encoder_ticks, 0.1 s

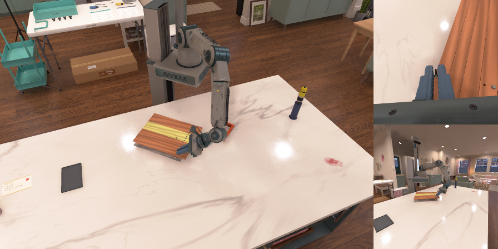R joints 44 74 -16 71 -41 62 -45, 256 -558 74, -76 -30 -58, -37 93 1, 6. Torso joints 602. Base. Camera 631 -1258 1047, -30 64 -70, 91 42 -1
2553,2896,1867,2852,1579,2757,1540,6,602,0,0,2048

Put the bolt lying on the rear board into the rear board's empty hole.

2581,2831,1890,2935,1564,2643,1504,0,602,0,0,2048
